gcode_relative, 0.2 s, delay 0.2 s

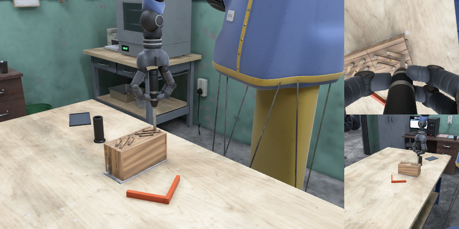R 550 98 225, 3 8 -100, -100 1 -3, 15, tips 0 -23 159, 15 15 158, -15 14 159. Base. Camera 939 1100 593, -39 -85 -37, -91 41 0

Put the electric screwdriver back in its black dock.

G91 G1 X0.0 Y0.0 Z0.0 A0.0 B0.0 C0.0 S0.3
